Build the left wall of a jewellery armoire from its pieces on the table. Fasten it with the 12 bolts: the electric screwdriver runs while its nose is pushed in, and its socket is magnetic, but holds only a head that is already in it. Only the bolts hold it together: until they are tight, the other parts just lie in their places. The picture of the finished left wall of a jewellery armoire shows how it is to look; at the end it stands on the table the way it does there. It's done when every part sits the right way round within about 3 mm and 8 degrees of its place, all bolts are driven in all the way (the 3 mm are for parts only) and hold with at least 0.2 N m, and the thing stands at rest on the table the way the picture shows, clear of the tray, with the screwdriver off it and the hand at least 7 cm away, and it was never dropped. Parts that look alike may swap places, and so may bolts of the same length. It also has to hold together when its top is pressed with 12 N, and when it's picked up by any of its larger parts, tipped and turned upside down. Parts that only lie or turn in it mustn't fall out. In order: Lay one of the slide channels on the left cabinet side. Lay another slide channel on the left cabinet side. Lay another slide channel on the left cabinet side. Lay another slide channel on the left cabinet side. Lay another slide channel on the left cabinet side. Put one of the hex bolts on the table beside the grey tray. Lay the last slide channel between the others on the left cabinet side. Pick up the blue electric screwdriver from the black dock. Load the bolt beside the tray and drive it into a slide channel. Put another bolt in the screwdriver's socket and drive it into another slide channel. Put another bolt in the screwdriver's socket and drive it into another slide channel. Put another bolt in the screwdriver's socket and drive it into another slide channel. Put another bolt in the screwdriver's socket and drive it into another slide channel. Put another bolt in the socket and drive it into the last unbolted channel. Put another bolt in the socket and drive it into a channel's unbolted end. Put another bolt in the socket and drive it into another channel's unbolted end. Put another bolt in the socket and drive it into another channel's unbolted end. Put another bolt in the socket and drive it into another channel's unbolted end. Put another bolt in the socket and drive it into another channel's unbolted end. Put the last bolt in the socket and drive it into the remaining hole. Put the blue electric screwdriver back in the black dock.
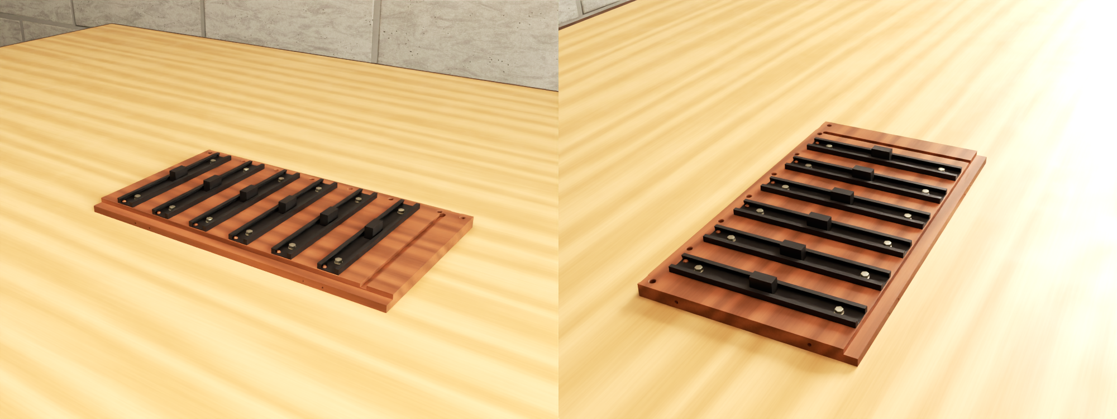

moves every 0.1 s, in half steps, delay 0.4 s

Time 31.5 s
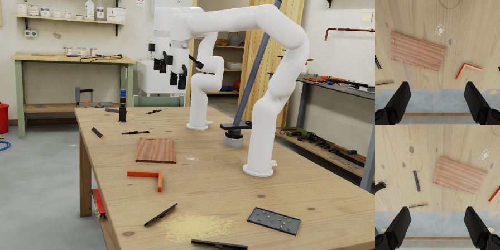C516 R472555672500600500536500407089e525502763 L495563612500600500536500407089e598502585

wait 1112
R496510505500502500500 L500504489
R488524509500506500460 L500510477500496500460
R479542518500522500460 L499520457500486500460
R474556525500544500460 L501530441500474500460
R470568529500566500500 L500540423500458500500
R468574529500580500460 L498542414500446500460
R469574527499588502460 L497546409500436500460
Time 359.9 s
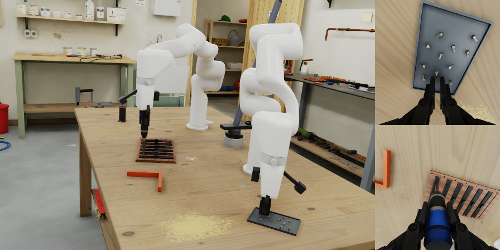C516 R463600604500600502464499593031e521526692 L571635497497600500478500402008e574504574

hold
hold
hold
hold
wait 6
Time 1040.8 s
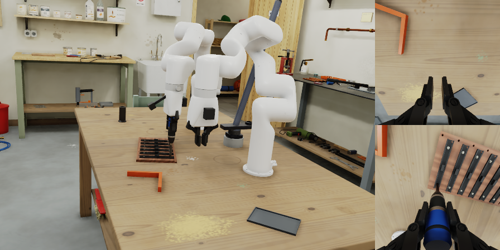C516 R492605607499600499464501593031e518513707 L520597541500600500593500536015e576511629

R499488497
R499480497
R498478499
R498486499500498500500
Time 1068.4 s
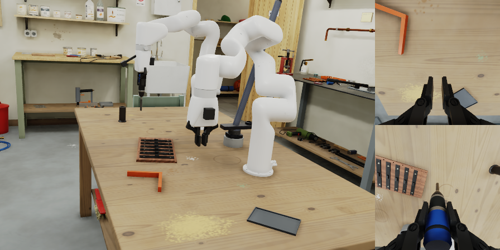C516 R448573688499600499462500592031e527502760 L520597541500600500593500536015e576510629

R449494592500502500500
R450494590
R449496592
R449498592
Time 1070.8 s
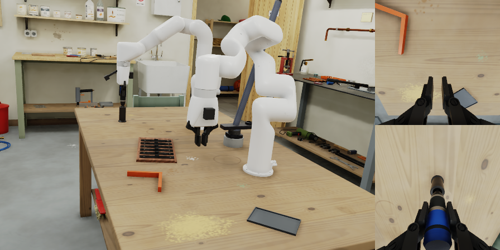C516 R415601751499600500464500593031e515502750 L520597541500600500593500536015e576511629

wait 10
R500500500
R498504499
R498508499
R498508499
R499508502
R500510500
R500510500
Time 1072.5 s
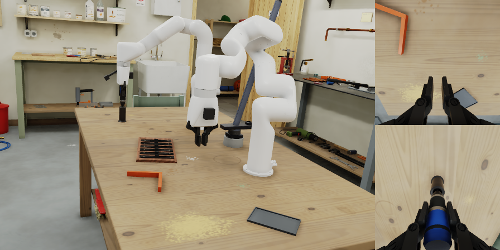C516 R415602750499600500464500593031e515502750 L520597541500600500593500536015e576511629

R500508500
R500506500
R500506500
R500498500
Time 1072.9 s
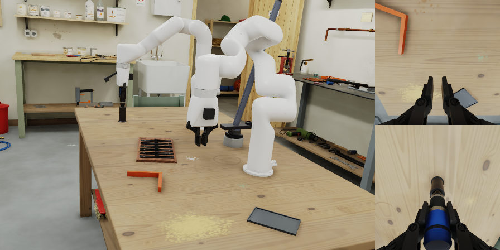C516 R415604751499600500464500593031e513502748 L520597541500600500593500536015e576511629

hold
hold
R498498499
hold
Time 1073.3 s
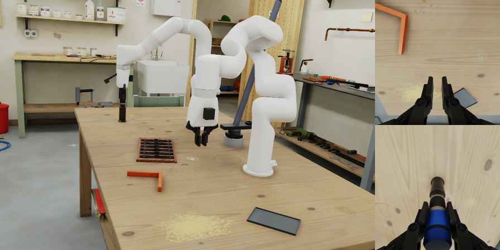C516 R415606750499600500464500593031e513502747 L520597541500600500593500536015e576511629

hold
hold
hold
hold
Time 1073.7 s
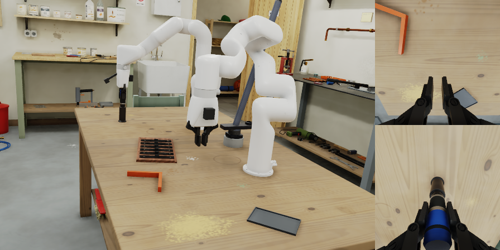C516 R415606751499600500464500593031e513502748 L520597541500600500593500536015e576511629

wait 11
R500500500499500502521
R498500499
hold
R500500500
hold
hold
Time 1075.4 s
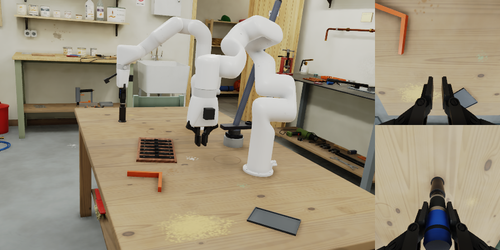C516 R415606750499600499464500593031e513502748 L520597541500600500593500536015e576511629

hold
R500492500
R500480500
R500462500
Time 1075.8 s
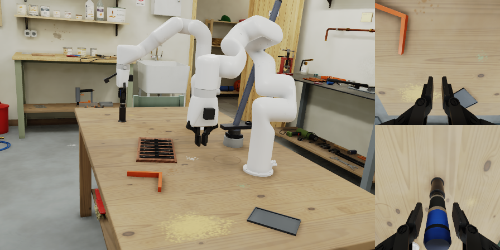C516 R414605750499600499464500593052e513502748 L520597541500600500593500536015e576511629

R503452499
R501440498
R500432500
R500436500
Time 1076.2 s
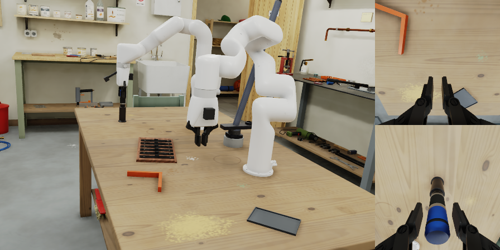C516 R414603750499600499464500593053e514502749 L520597541500600500593500536015e576511629

R500446500
R500464500
R498474499
R501486498
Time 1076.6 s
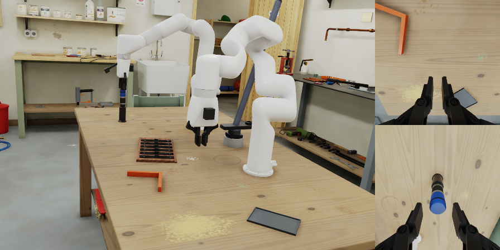C516 R415589750498600499464500593052e519501754 L520597541500600500593500536015e576511629

hold
hold
hold
hold
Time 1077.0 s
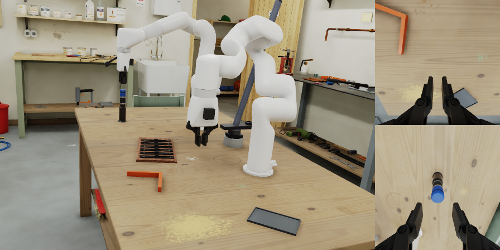C516 R415582750499600499464500593052e521501756 L520597541500600500593500536015e576511629

hold
hold
hold
hold
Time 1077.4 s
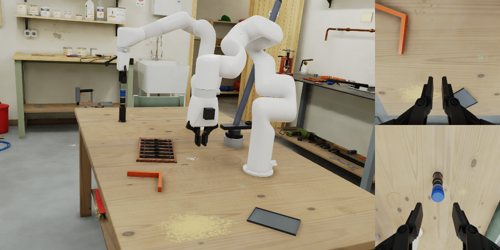C516 R415582750499600499464500593052e521501756 L520597541500600500593500536015e576511629

hold
hold
hold
hold
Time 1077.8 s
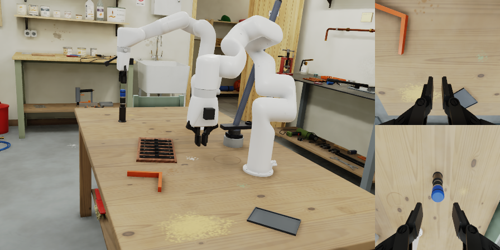C516 R415582750499600499464500593052e521501756 L520597541500600500593500536015e576511629

done
